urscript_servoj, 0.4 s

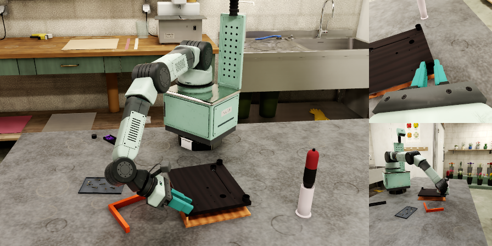R joints -14 84 12 49 36 80 46, 470 304 69, -59 58 -57, 70 71 0, 21. Camera 1141 840 712, -71 -58 -40, -63 78 0
servoj([-0.2445, 1.4657, 0.2089, 0.8476, 0.6302, 1.3937, 0.8035])
rq_move(198)

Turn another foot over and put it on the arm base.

rq_move(157)
